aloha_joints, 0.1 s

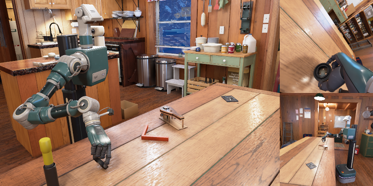R joints -7 58 11 114 30 -80 29, 453 -461 44, -8 -23 -97, 94 -34 0, 41, tips 16 8 124, 15 83 125, 7 45 63, -10 43 56, -22 42 51. Torso joints 605. Base. Camera 968 -1055 558, -46 84 -30, 88 47 -4
[-0.116, 1.015, 0.183, 1.983, 0.532, -1.392, 0.509, 0.42, 0.016, 0.008, 0.124, 0.015, 0.083, 0.125, 0.007, 0.045, 0.063, -0.010, 0.043, 0.056, -0.022, 0.042, 0.051, 0.605, 0.000, 0.000, 0.000]

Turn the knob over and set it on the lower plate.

[0.002, 1.052, -0.021, 2.007, 0.358, -1.510, 0.537, 0.27, 0.016, 0.022, 0.123, 0.016, 0.069, 0.124, 0.007, 0.044, 0.063, -0.010, 0.043, 0.056, -0.021, 0.041, 0.051, 0.605, 0.000, 0.000, 0.000]
